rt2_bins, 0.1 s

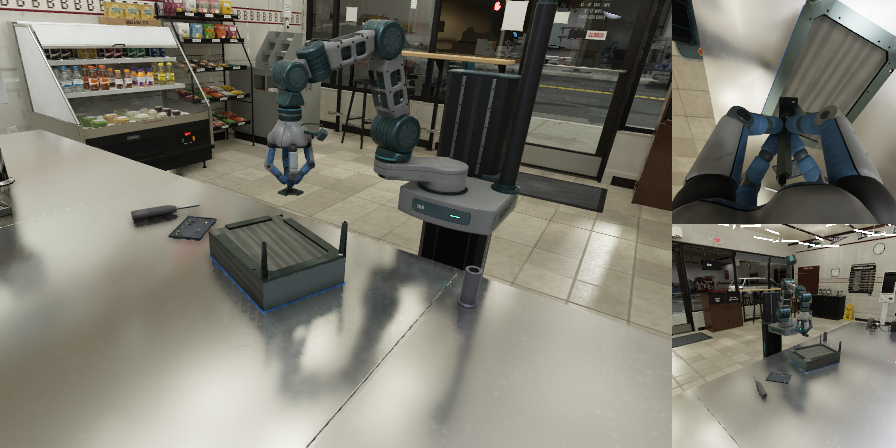R 491 -260 982, -1 0 -100, 77 -64 -1, 9, tips 0 -15 153, 16 0 153, 0 13 152, -17 0 153. Base. Camera 1331 456 1358, -76 -51 -41, -57 82 5

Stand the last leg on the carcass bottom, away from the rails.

0 120 117 121 126 128 115 255 128 128 128 128 128 128 128 128 128 128 128 128 128 128 128
